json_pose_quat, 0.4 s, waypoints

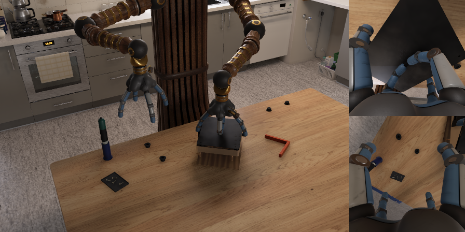R 608 -544 1059, 0 0 -100, 100 0 0, 195, tips 0 -110 179, 109 0 179, 0 109 179, -109 0 179. L 725 -200 891, 0 2 -100, 77 -63 -2, 11, tips 0 15 163, 115 0 177, 0 -16 162, -116 0 177. Base. Camera 1919 -975 1832, -78 35 -51, 43 90 -4
{"right": {"position": [0.608, -0.544, 1.059], "rotation": [0.001, -0.706, -0.708, 0.000], "gripper": 0.195, "thumb": [0.000, -0.110, 0.179], "index": [0.109, 0.000, 0.179], "middle": [0.000, 0.109, 0.179], "ring": [-0.109, 0.000, 0.179]}, "left": {"position": [0.725, -0.200, 0.891], "rotation": [0.010, -0.903, -0.429, -0.003], "gripper": 0.011, "thumb": [0.000, 0.015, 0.163], "index": [0.115, 0.000, 0.177], "middle": [0.000, -0.016, 0.162], "ring": [-0.116, 0.000, 0.177]}, "base": [0.000, 0.000, 0.000]}

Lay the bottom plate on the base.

{"right": {"position": [0.607, -0.544, 1.059]}, "left": {"position": [0.725, -0.200, 0.886], "rotation": [0.011, -0.903, -0.429, -0.002], "gripper": 0.000, "thumb": [0.000, 0.000, 0.150], "index": [0.116, 0.000, 0.177], "middle": [0.001, 0.008, 0.142]}}
